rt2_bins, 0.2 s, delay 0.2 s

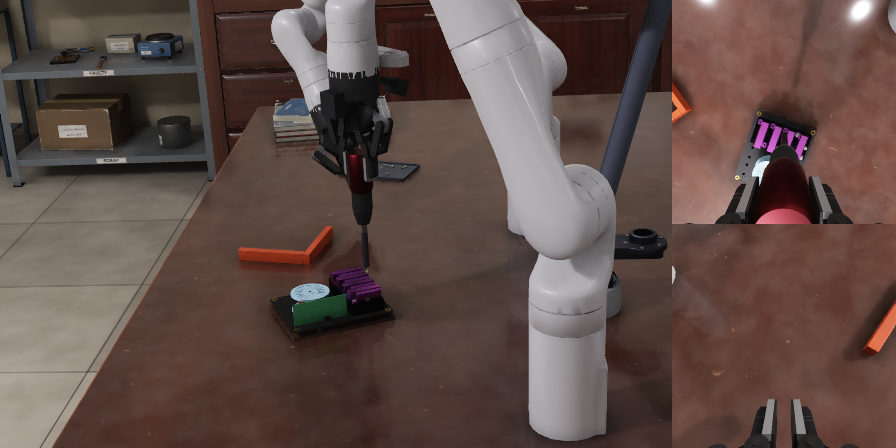R 384 -408 837, -35 39 -85, 88 45 -15, 11. L 335 -15 998, -1 -2 -100, -71 70 -1, 38. Camera 175 1571 1524, 12 -92 -36, -99 -10 -7

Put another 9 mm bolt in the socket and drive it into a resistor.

0 123 94 126 111 118 117 223 128 128 128 128 128 128 172
